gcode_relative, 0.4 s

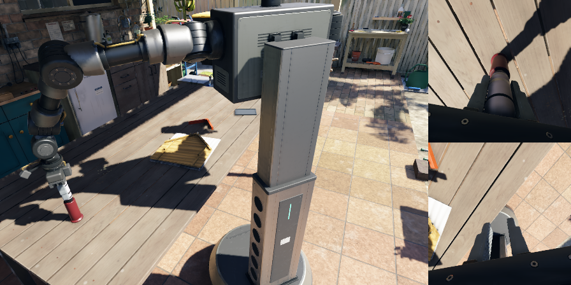R 450 -171 237, 0 0 -100, 0 -100 0, 25. L 141 775 132, 0 -1 -100, 100 5 0, 32. Base. Camera -753 518 767, 80 -30 -51, -38 -93 -4

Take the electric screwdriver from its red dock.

T2 G91 G1 X0.0 Y-0.3 Z24.4 A0.0 B0.0 C0.0 S0.2
